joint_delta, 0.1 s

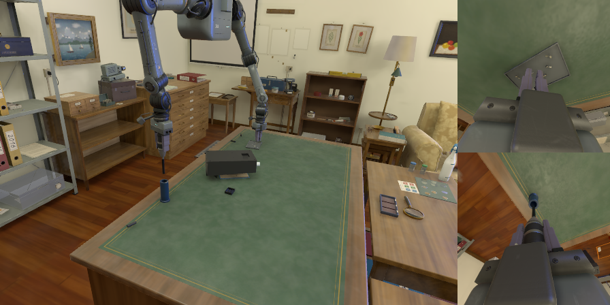R joints -43 92 -45 109 -1 -18 21, 51 -508 273, 0 0 -100, 94 -34 0, 37. L joints 8 40 -65 55 -26 -18 45, 226 383 53, -1 -3 -100, -55 -84 2, 10. Torso joints 777. Base. Camera 742 -1447 750, -34 85 -40, 92 39 5

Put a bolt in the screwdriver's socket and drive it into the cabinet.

R499502499501501500500490 L519504448492514530391500 B500500500
